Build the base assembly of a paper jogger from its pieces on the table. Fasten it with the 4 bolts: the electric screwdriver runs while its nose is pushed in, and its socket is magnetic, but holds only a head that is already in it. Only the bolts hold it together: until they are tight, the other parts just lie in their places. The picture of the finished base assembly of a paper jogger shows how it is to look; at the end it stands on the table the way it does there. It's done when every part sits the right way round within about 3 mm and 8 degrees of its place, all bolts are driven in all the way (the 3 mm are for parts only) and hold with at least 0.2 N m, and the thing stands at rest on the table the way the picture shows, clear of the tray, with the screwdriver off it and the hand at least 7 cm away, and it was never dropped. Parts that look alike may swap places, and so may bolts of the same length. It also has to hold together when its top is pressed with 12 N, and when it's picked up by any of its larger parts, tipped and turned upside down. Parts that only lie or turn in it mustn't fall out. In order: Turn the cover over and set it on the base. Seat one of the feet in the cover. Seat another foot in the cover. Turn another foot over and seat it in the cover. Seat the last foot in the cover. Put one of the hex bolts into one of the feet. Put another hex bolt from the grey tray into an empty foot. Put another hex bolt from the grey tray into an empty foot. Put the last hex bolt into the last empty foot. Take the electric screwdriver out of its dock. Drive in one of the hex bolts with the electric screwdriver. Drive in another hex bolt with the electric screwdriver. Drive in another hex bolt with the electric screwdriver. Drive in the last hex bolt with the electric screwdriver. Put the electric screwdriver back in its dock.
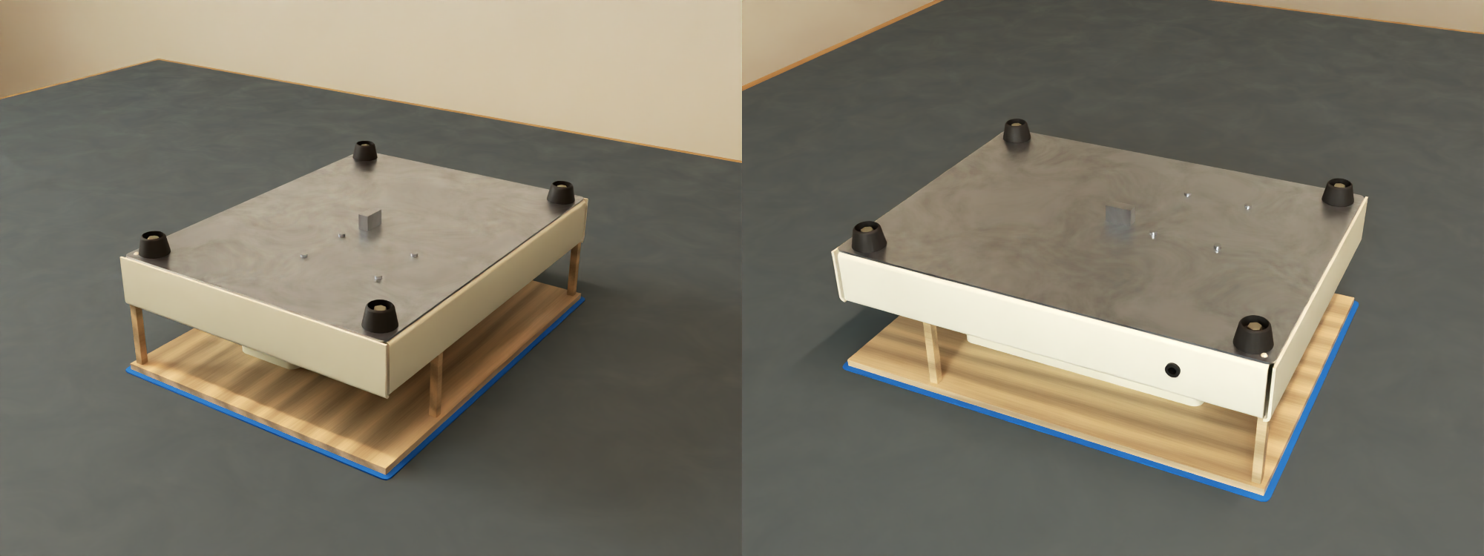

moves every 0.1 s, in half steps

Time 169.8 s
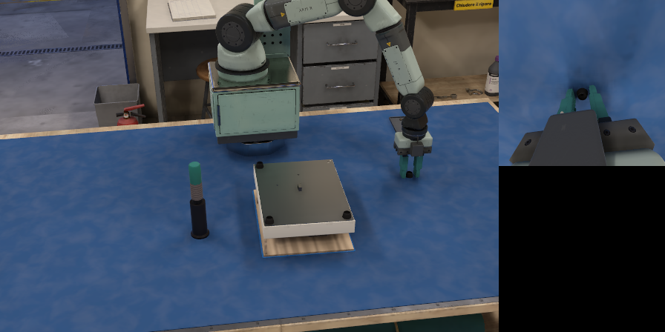C532 R605758649501600500400501492029e566632672

R500500500
R500500500500500500496
hold
R500500500500500500496
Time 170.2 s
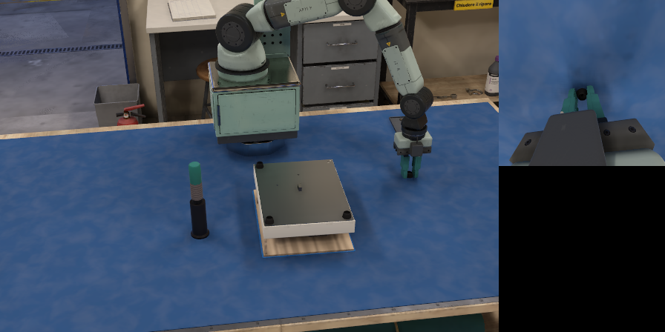C532 R605758649501600499400501492021e566632672

hold
hold
R500500500500500500506
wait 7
R500496500
R498484501
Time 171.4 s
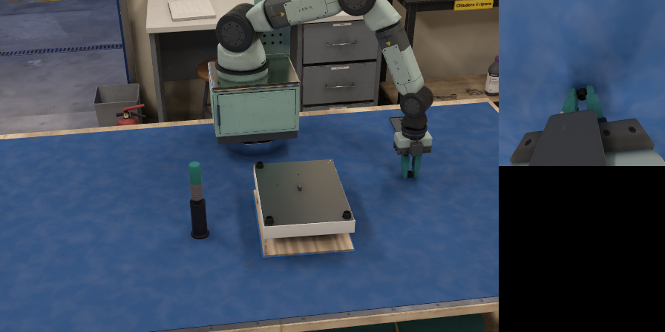C532 R605758649501600499400501492020e566632672

R490470498500502500500
R469458492500506500500
R446452486501512502500
R425452480501516502500
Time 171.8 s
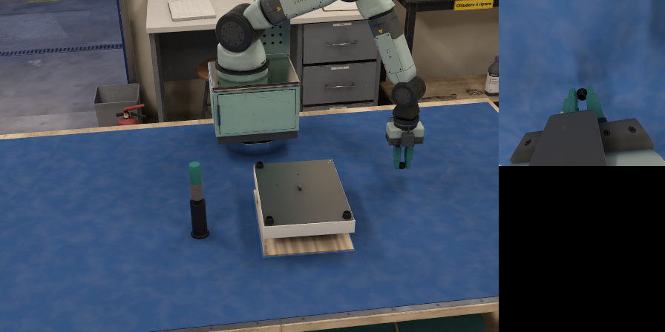C532 R597748647501600499400501498020e561622672

R414458477500518500500
R408460476500520500500
R408460476501520502500
R408460476500520503500
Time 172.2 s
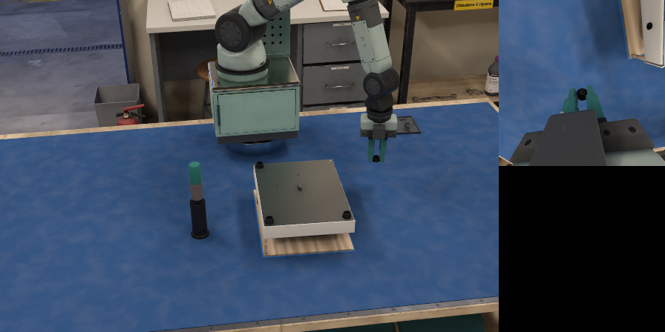C532 R577739642501600499401501513020e550609668

R411462476498518501500
R410460475500520500500
R410458475500520500500
R414460477501518502500
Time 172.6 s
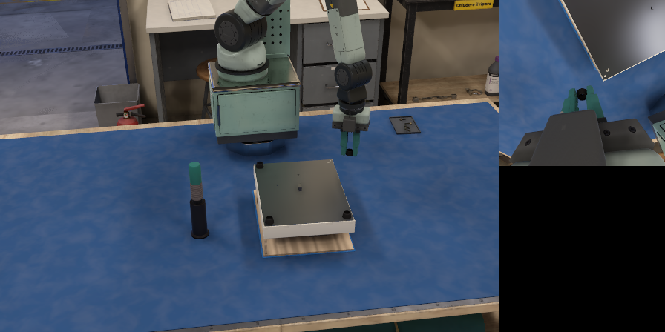C532 R557731637501600499404501527020e537599665

R421466478501518502500
R437478483500514500500
R454490487498510501500
R476506494
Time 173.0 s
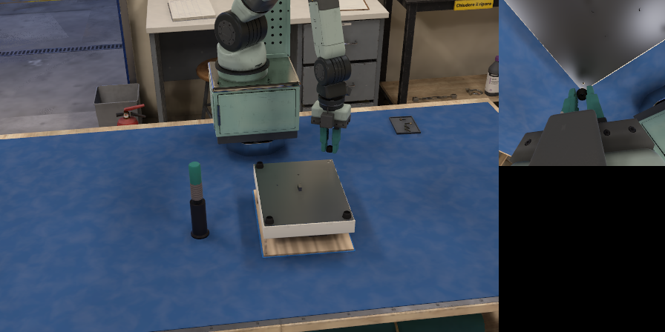C532 R545727633500600498407501537020e528594663

R492512497
R500508500
hold
hold
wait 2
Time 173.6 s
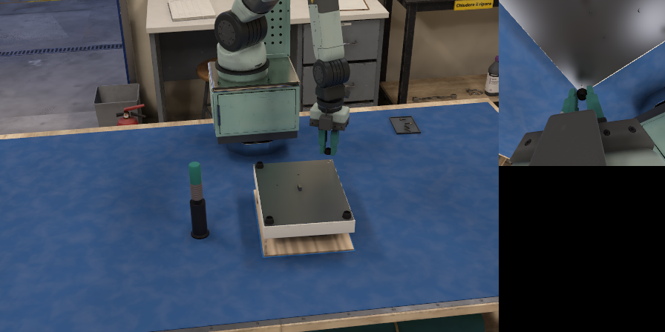C532 R544728633500600498407501536020e529595662

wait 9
R500502500
R500508500
R499514498
R500524497503500500500
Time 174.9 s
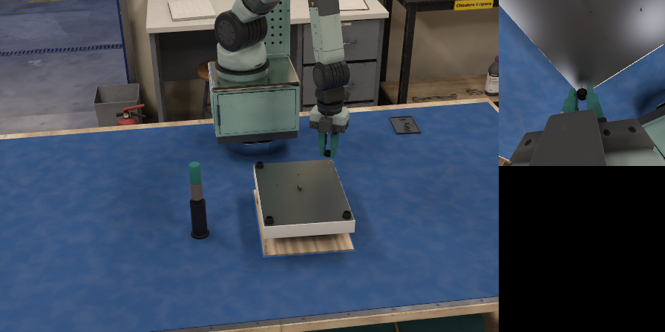C532 R544730633500600499407500536020e529596661

R500532497
R500528500501500502500
R500518500
R500508500
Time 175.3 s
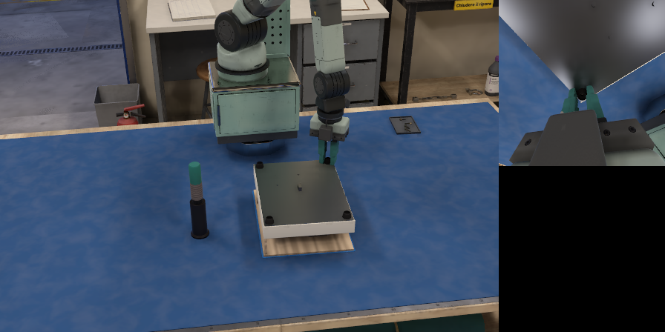C532 R544736633499600500407499536020e532600657

R500504500500500500514
R500502500500500500510
hold
hold
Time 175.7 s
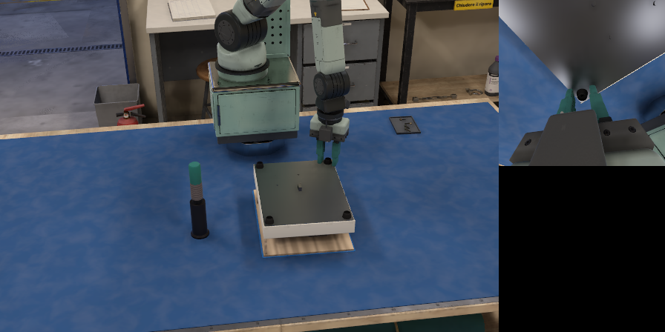C532 R544736633499600500407499536030e532600657

hold
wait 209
R500492500
R501480502
R517476514500506500500
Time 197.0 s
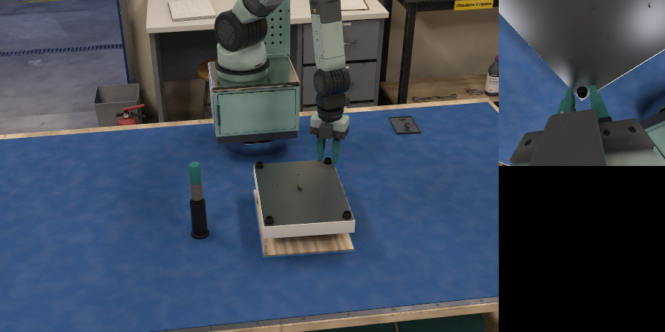C532 R545733633499600500407499537030e531599658

R541478536500514500500
R558488555503520500500
R570498569506522498496
R575506575507524496500
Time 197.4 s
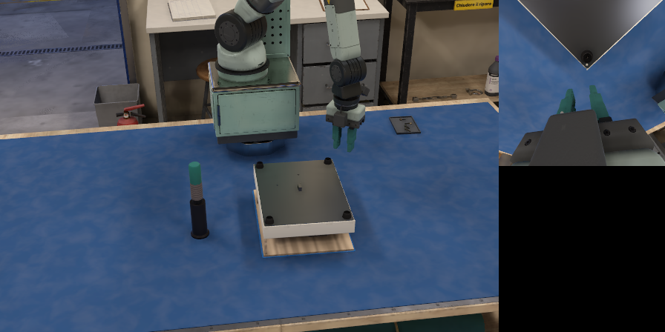C532 R558731646501600503414499551026e538597668

R575506578510526494500
R573506579511524491500
R572504581512524490500
R572504586515524487500
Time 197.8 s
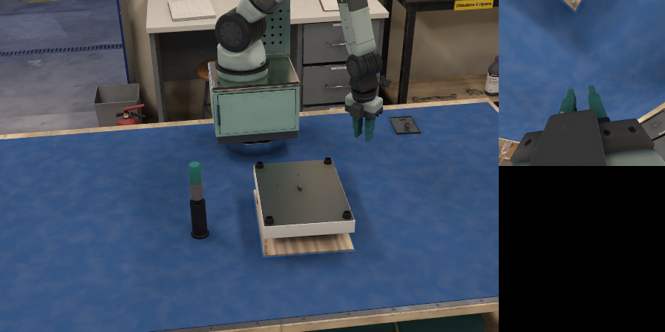C532 R575733664508599511425499566026e543599674

R569504586515524484500
R566502586515522484500
R566502589516522481500
R561504590516522478500
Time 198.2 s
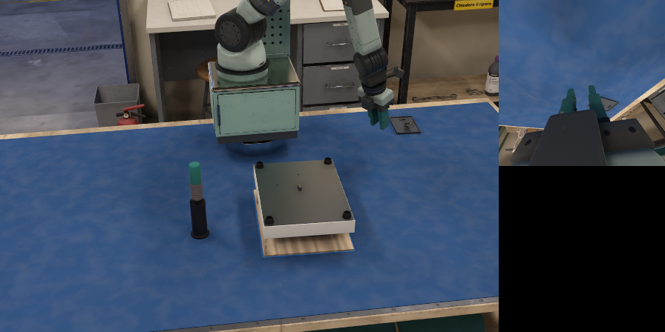C532 R589734683523595519438500578026e545601672

R559504589517520477500
R556502589517520477500
R554498593516520476500
R551494593515520471500
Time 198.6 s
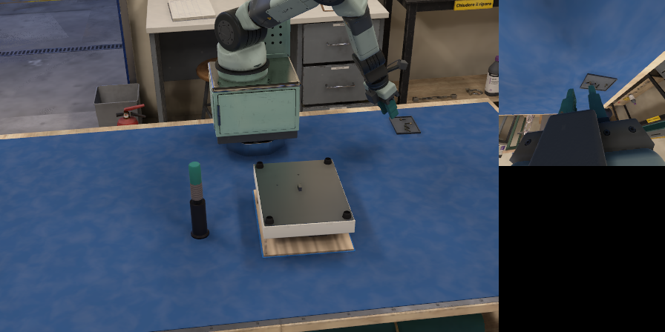C532 R600734704541588525450499586026e544616652

R551494596515520469500
R549496597515520469500
R545502598514518467500
R537520589512516468500
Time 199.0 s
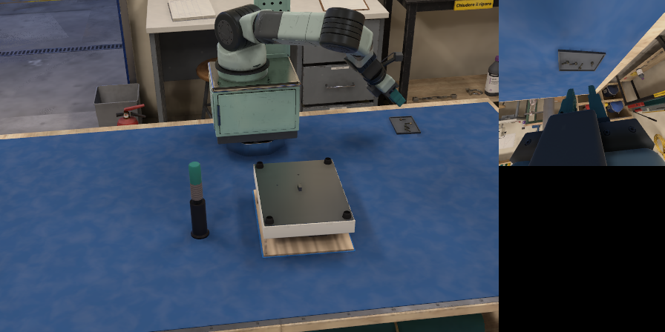C532 R610735725563573526462500593026e551646643

R531542573509514474500
R522556550506510482500
R512562526504504489500
R504550507
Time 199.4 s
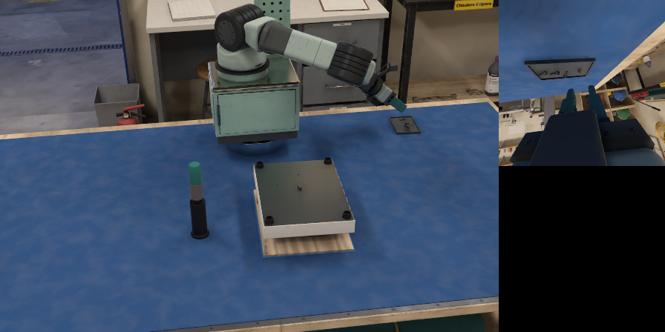C532 R615747734572565525468500595026e558670648

R498534501
R500518500
hold
hold
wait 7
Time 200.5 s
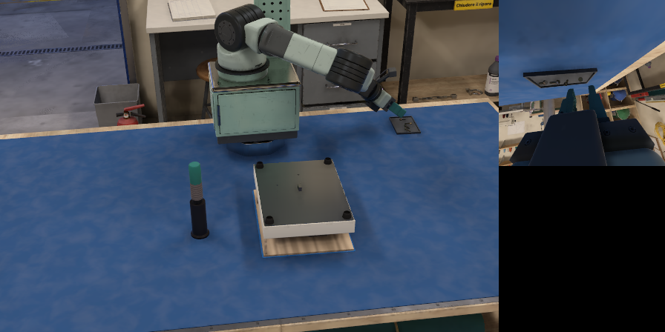C532 R614750734572564525468500595026e558675648

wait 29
R500500500500502500496
R503504500
R507510502
R511518504500500500506
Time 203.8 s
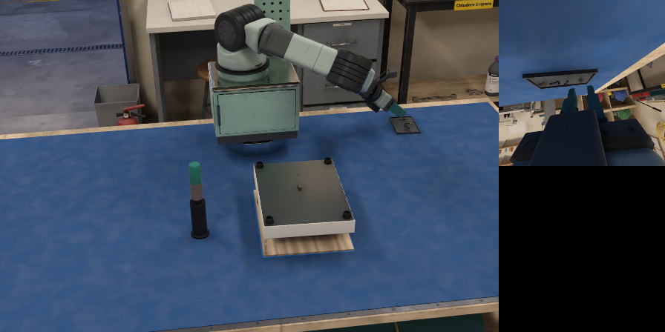C532 R615751734573564524468500595022e558676649

R515524505500500500506
R512524505500500500506
R504516502500502500506
R500508500
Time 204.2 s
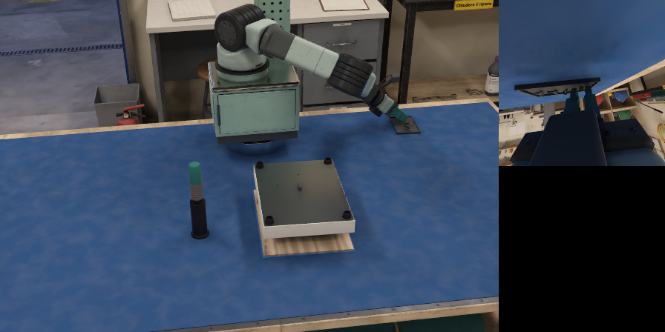C532 R617755735573564524469500595014e559680651

R500504500500500500496
hold
R500502500500500500497
hold
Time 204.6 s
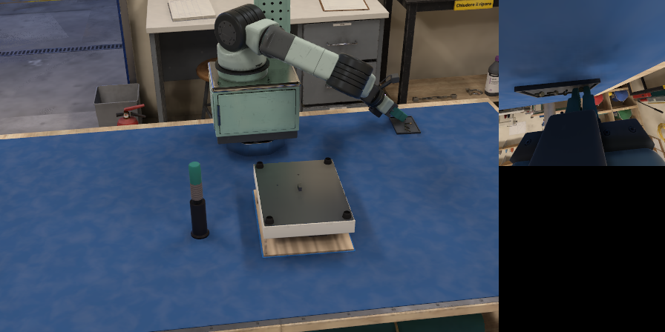C532 R617756735573564524469500595008e559680651

hold
hold
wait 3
Re488522492
hold
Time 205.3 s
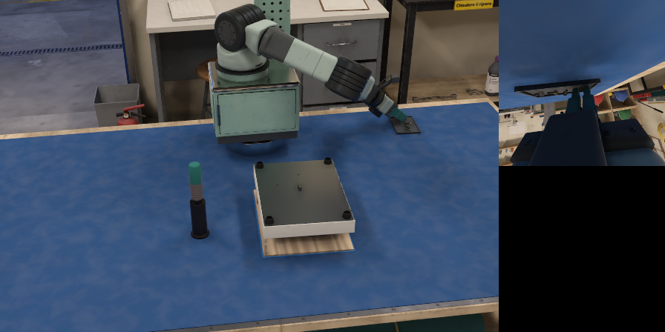C532 R617756735573564524469500595008e558682650

hold
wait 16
R499498498
R499486498
R497472487
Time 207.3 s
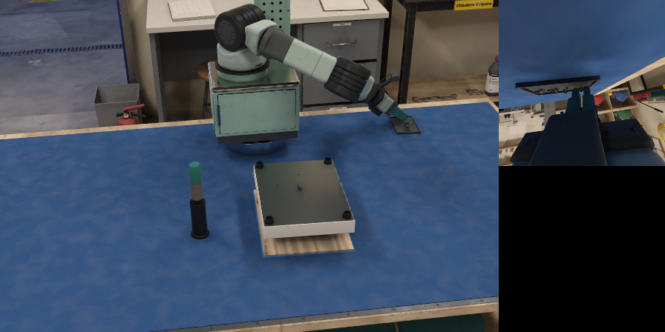C532 R617754735573564524469500595008e557682649

R487466464500498500500
R478466440500494503500
R469474421498494504500
R463482411498494504500
